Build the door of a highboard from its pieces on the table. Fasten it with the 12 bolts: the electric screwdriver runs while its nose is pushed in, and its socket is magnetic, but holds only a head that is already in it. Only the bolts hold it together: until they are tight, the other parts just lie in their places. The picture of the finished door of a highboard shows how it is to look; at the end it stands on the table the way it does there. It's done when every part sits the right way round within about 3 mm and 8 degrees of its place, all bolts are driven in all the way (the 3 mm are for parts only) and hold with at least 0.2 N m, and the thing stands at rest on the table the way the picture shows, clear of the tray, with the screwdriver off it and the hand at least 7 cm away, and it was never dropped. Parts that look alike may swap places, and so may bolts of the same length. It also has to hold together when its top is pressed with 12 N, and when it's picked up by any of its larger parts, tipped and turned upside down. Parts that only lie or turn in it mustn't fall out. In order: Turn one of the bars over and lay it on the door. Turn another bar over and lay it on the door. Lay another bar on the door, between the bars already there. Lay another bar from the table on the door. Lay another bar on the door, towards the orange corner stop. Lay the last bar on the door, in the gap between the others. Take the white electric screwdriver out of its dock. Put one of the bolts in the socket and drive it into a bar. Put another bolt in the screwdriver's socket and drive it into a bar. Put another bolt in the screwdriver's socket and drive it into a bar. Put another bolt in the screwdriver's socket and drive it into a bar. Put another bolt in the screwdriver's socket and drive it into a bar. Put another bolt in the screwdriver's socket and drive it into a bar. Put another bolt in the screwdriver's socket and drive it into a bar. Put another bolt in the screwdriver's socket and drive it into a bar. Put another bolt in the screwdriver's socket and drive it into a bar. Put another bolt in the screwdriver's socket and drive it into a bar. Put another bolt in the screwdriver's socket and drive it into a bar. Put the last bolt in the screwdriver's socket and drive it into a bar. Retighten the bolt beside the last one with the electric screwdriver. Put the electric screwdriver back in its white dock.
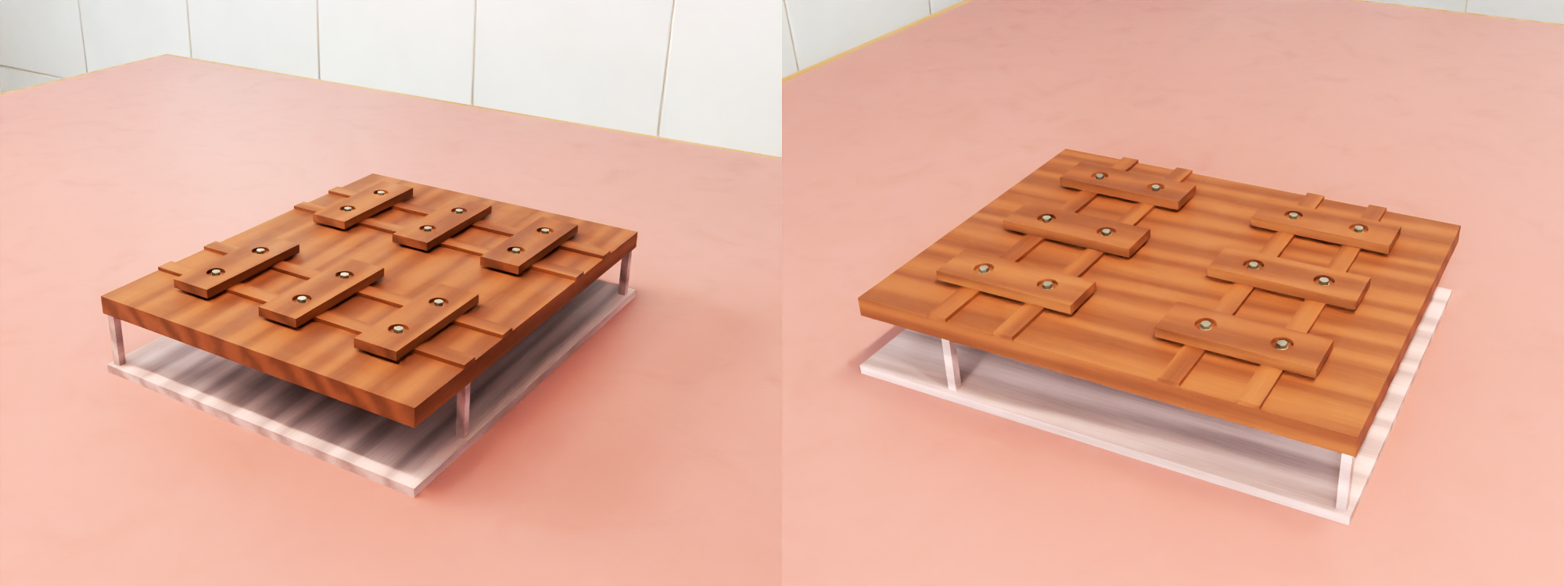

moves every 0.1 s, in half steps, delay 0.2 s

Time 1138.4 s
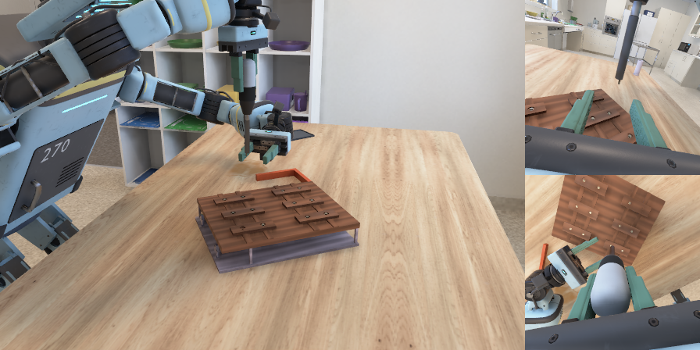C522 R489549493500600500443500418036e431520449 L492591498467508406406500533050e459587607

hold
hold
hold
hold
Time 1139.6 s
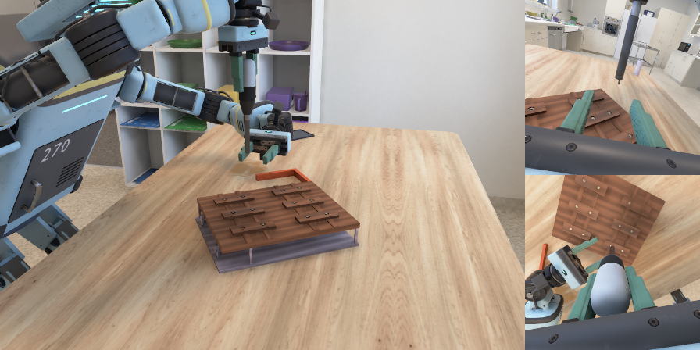C522 R489549492500600500443500418036e431520449 L492591498467508406406500533050e459587607

hold
hold
hold
hold
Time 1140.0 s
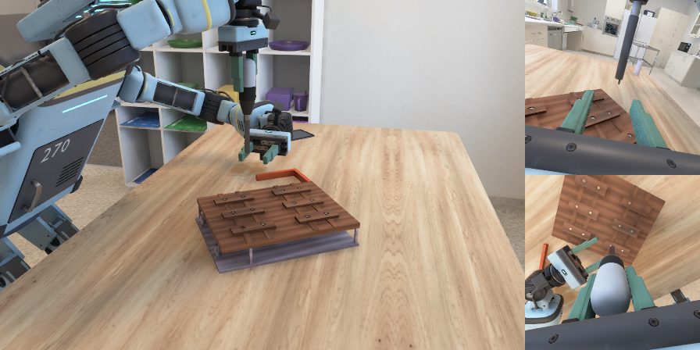C522 R489549492500600500443500418036e431520449 L492591498467508406406500533050e459587607

hold
hold
hold
hold
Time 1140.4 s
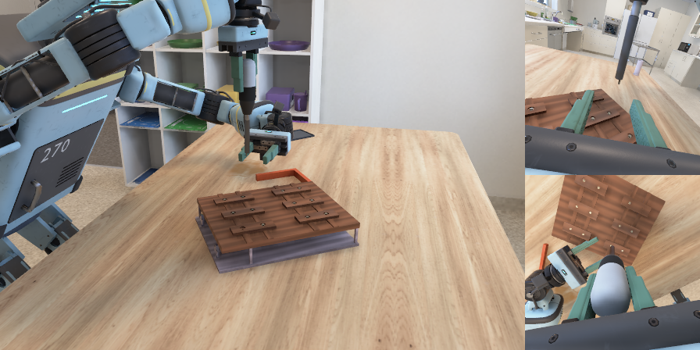C522 R489549492500600500443500418036e431520449 L492591498467508406406500533050e459587607

hold
hold
hold
hold
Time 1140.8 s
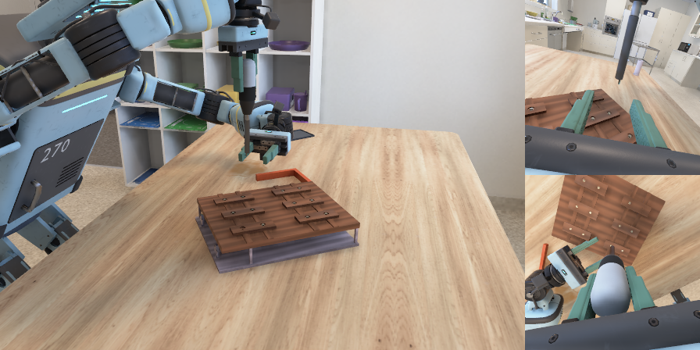C522 R489549492500600500443500418036e431520449 L492591498467508406406500533050e459587607

hold
hold
hold
hold
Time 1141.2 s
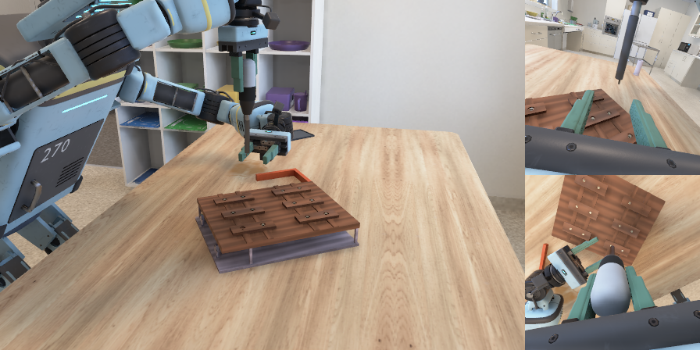C522 R489549492500600500443500418036e431520449 L492591498467508406406500533050e459587607

hold
hold
hold
hold
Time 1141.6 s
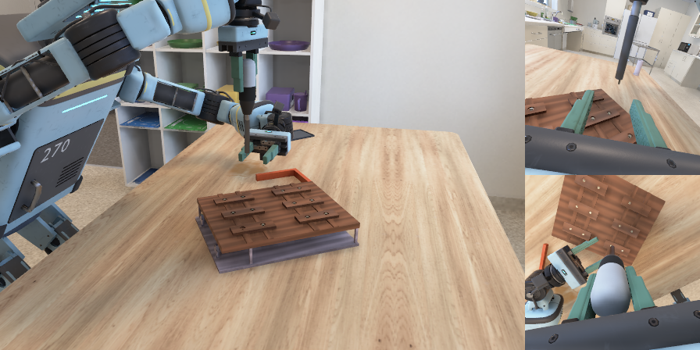C522 R489549492500600500443500418036e431520449 L492591498467508406406500533050e459587607

hold
hold
hold
hold
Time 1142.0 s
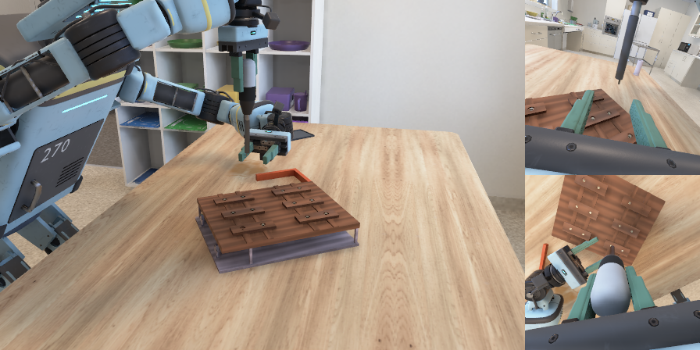C522 R489549492500600500443500418036e431520449 L492591498467508406406500533050e459587607

hold
hold
hold
hold
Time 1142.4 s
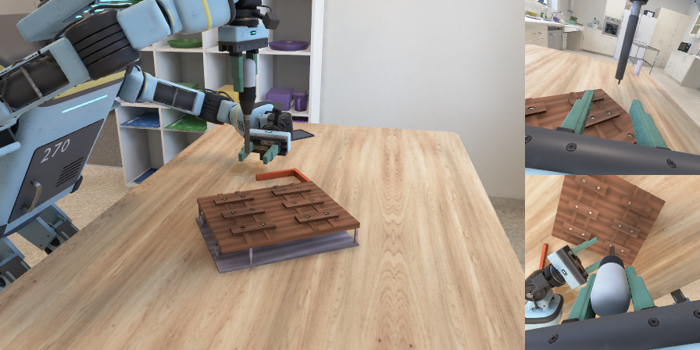C522 R489549492500600500443500418036e431520449 L492591498467508406406500533050e459587607

hold
R500500500
R498512500
R498524500
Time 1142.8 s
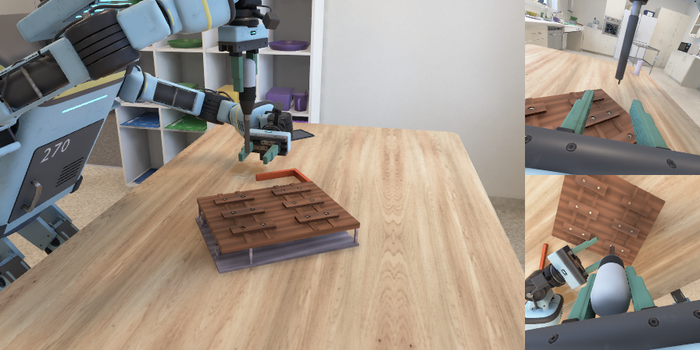C522 R489549493500600500443500418036e431521449 L492591498467508406406500533050e459587607

R498536500500502498500
R498544502 L500498500500500500508
R496548500500500498500e502516476 L500486500
R496546500498498496500 L500472502
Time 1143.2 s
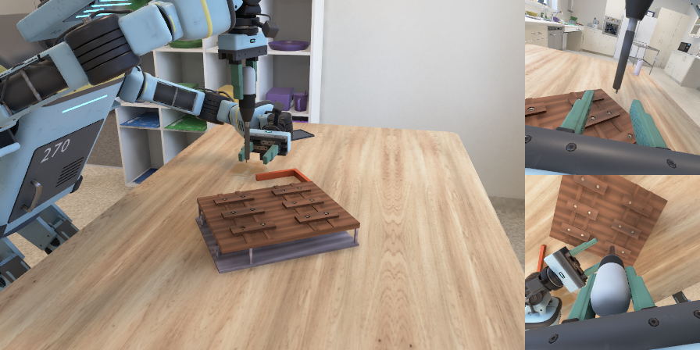C522 R489555493501600500443501418036e432524444 L492591498467508406406500533050e459587607

R498536500 L501454506
R498526502500500498500 L501440508
R498516500 L499438508
L499440506e505468508
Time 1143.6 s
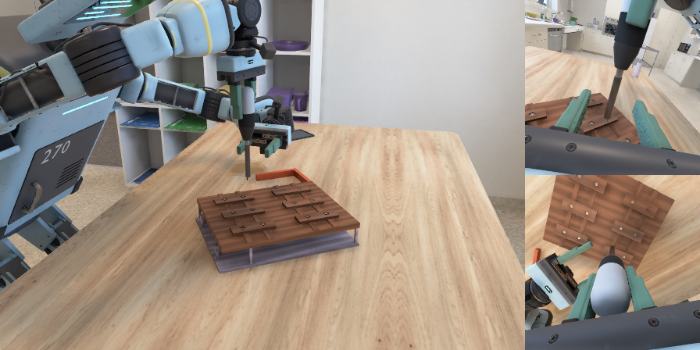C522 R488565493503600499443501418036e432527441 L492583499467508406406500533058e460583609

L498450496
L492466485
L489484475
L491494471
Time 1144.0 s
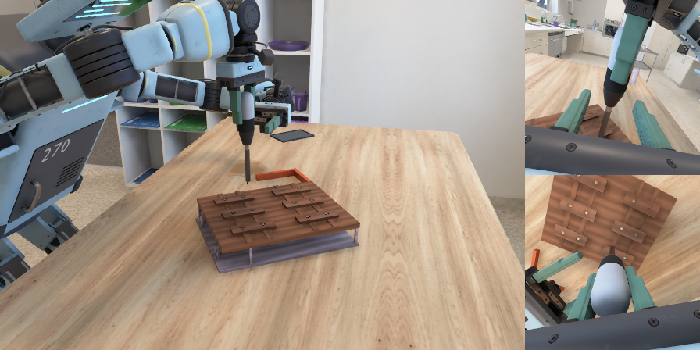C522 R488566493504600499443501418036e432527440 L492571499467508406406500533058e461578609

R500496500 L491498475
L492498481
L492500483
L494500484
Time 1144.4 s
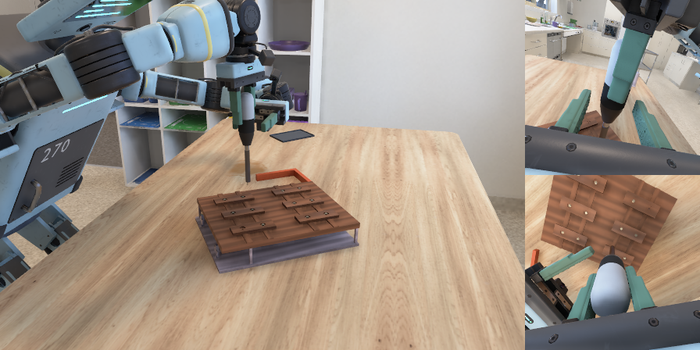C522 R488566493504600499443501418036e432527440 L490570493467508406406500534058e462578606

L494500484
L495500486
hold
hold
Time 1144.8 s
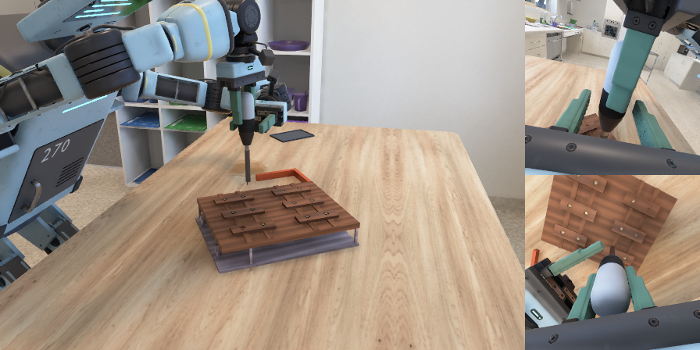C522 R488566493504600499443501418036e432527440 L489570490467508406406500533058e463578603

L500500500
hold
hold
hold
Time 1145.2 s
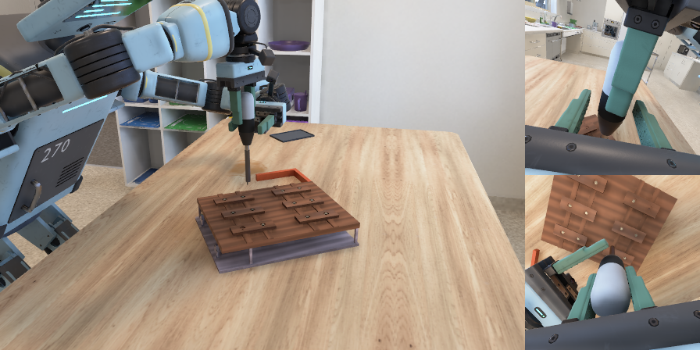C522 R488566493504600499443501418036e432527440 L488570489467508406406500533058e463578603

hold
hold
hold
hold
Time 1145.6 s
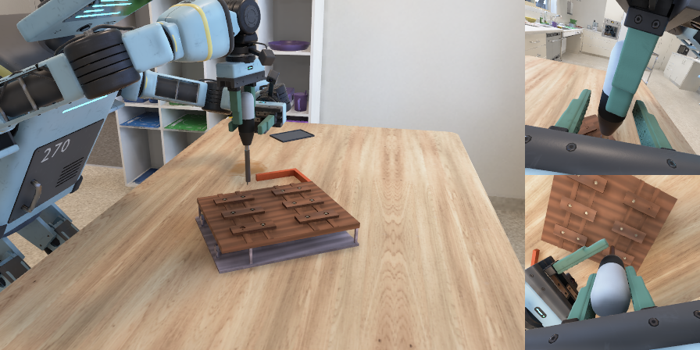C522 R488566493504600499443501418036e432527440 L488570489467508406406500533058e463578603

hold
hold
hold
hold
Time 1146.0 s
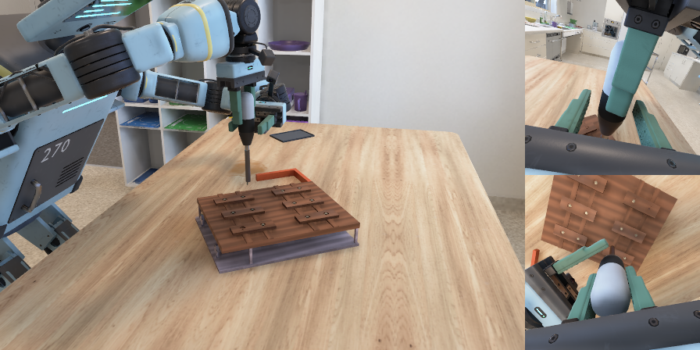C522 R488566493504600499443501418036e432527440 L488570489467508406406500533058e463578603

hold
hold
hold
hold
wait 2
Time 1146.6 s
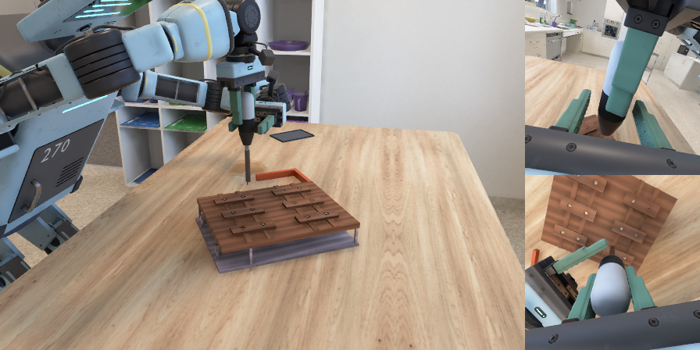C522 R488566493504600499443501418036e432527440 L488570489467508406406500533058e463578603

hold
hold
hold
hold
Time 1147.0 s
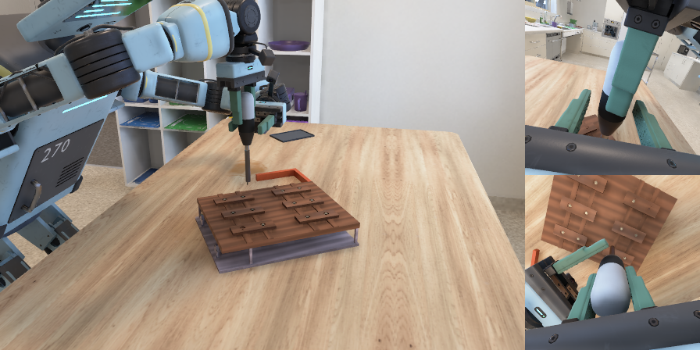C522 R488566493504600499443501418036e432527440 L488570489467508406406500533058e463578603

hold
hold
L500502500
L500506500
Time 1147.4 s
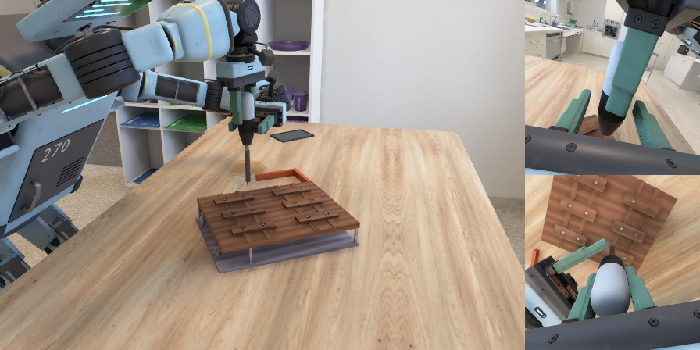C522 R488566493504600499443501418036e432527440 L488570489467508406406500533058e463578603

L500506500
hold
L500500500500500500460
L498500500500500500460
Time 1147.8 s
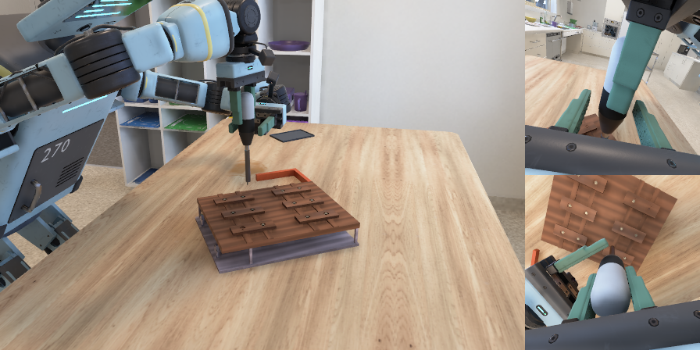C522 R488566493504600499443501418036e432527440 L489571489467508406406500533058e463579603

L498500500500500500460
L500500500500500500460
L502500500500500500490
L502500500500500500490
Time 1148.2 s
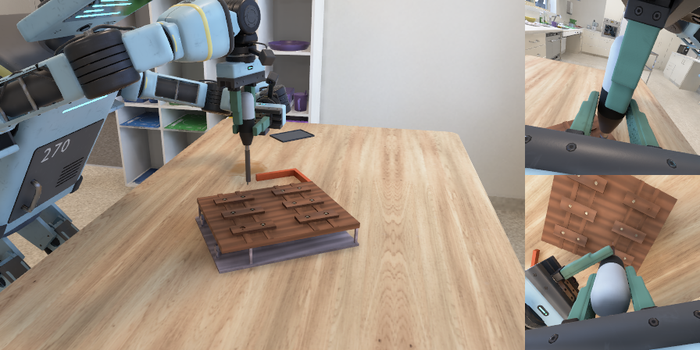C522 R488566493504600499443501418036e432527440 L488571489467508406406500534037e463579603

L502500500500498500490
hold
hold
hold
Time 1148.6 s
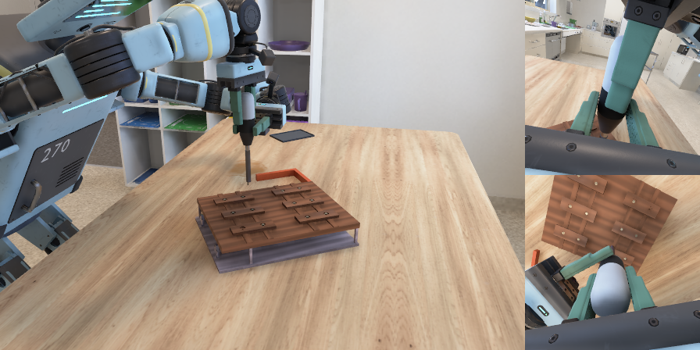C522 R488566493504600499443501418036e432527440 L488571489467508406406500533037e463579603

hold
hold
hold
hold
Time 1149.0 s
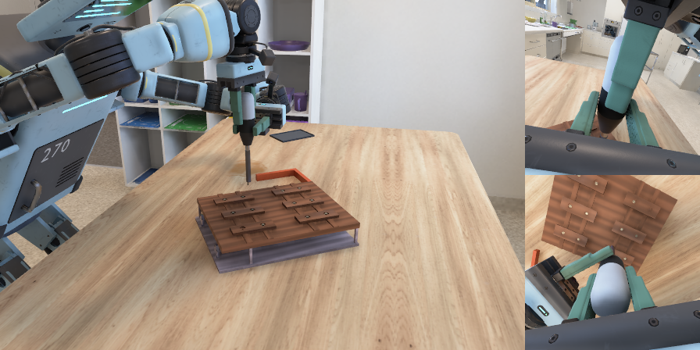C522 R488566493504600499443501418036e432527440 L488571489467508406406500533037e463579603

hold
R498500500500500500520
hold
hold
